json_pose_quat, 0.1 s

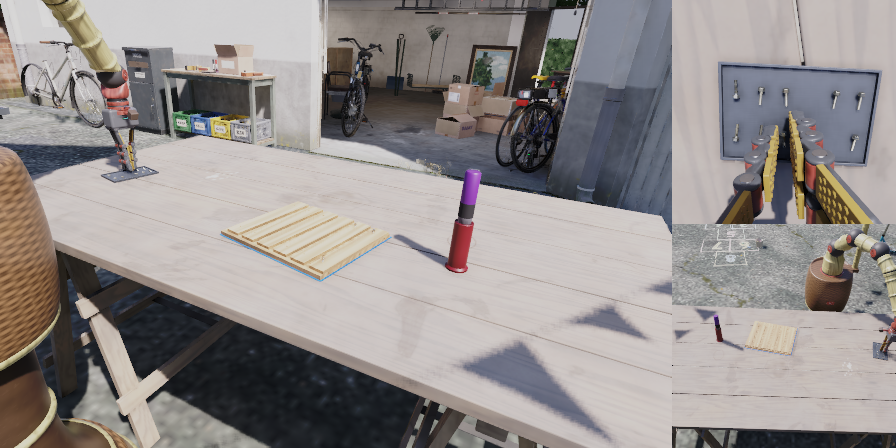R 667 306 33, -1 -5 -100, -99 12 0, 10. Base. Camera -214 -897 437, 82 40 -41, 45 -89 4
{"arm": {"position": [0.667, 0.306, 0.033], "rotation": [0.021, 0.662, -0.749, 0.017], "gripper": 0.010}, "base": [0.000, 0.000, 0.000]}

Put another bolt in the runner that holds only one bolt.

{"arm": {"position": [0.667, 0.303, 0.030]}}
